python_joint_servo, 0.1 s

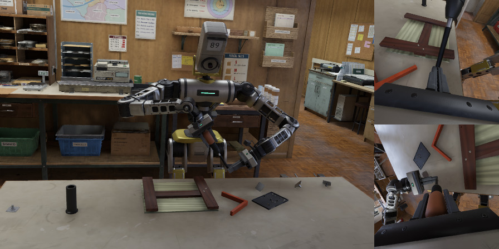R joints 76 44 -75 117 94 -66 70, 392 -33 996, 3 58 -82, 1 -82 -58, 35. L joints 42 50 -64 102 -73 50 -66, 395 70 859, -3 -82 -58, -100 3 0, 2. Torso joints 418. Base. Camera 1879 -429 1515, -94 18 -28, 16 98 6
right.servo_j([1.333, 0.768, -1.306, 2.034, 1.637, -1.145, 1.213])
right.gripper.move(0.035)
left.servo_j([0.731, 0.865, -1.120, 1.780, -1.271, 0.873, -1.151])
left.gripper.move(0.002)
torso.move(0.418)
base.move(0.000, 0.000, 0.000)

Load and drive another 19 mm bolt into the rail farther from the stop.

right.servo_j([1.338, 0.774, -1.298, 2.028, 1.655, -1.154, 1.203])
right.gripper.move(0.025)
left.servo_j([0.729, 0.865, -1.118, 1.781, -1.268, 0.872, -1.153])
left.gripper.move(0.000)
